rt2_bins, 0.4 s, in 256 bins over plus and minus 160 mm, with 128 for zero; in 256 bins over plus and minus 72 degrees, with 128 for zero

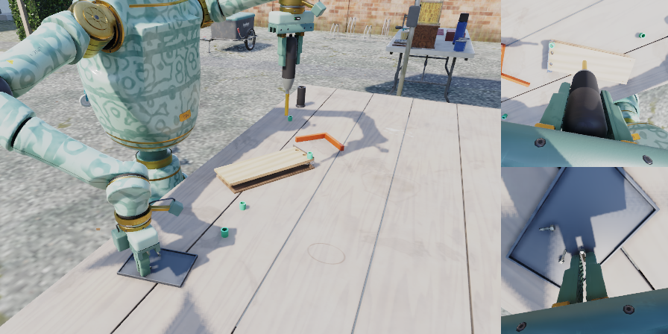R 355 -467 15, 0 0 -100, 90 -44 0, 6. L 475 45 363, -1 0 -100, -57 -82 0, 36. Base. Camera 813 -886 577, -38 79 -48, 90 44 0

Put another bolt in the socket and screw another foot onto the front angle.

0 128 128 128 128 128 128 249 128 128 128 128 128 128 195 128 128 128
